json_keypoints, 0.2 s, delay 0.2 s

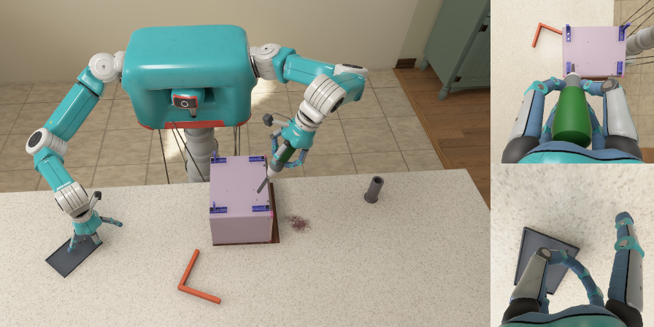R 516 -303 33, 0 0 -100, 86 51 0, 0, tips 0 -3 110, 80 0 120, 0 4 110, -81 0 120. L 507 265 364, 2 -38 -93, -72 -65 25, 28, tips 0 23 122, 21 0 123, 0 -18 122, -21 0 122. Base. Camera 1139 148 1088, -65 2 -76, 5 100 -1
{"right": {"points": [516.2, -303.3, 153.3, 507.4, -308.2, 33.3, 524.6, -298.0, 33.3], "thumb": [0.0, -2.7, 110.2], "index": [79.8, 0.0, 120.1], "middle": [0.0, 4.4, 110.3], "ring": [-80.6, 0.0, 120.2]}, "left": {"points": [504.6, 310.3, 475.2, 489.6, 249.3, 370.3, 524.0, 280.4, 358.2], "thumb": [0.0, 22.8, 121.9], "index": [21.1, 0.0, 122.6], "middle": [0.0, -18.4, 122.1], "ring": [-21.0, 0.0, 122.2]}, "base": [0.0, 0.0, 0.000]}

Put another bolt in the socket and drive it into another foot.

{"right": {"points": [515.9, -304.0, 152.4, 507.1, -308.8, 32.4, 524.3, -298.6, 32.4], "thumb": [0.0, 12.8, 94.1], "index": [77.4, 0.0, 121.4], "middle": [0.0, -18.6, 86.0], "ring": [-84.6, 0.0, 117.4]}, "left": {"points": [509.2, 300.9, 444.4, 498.3, 247.3, 336.3, 521.7, 269.1, 328.2], "thumb": [0.0, -2.0, 107.9], "index": [-18.9, -3.0, 90.6], "middle": [-1.0, 18.5, 92.1], "ring": [17.0, -4.0, 94.2]}}
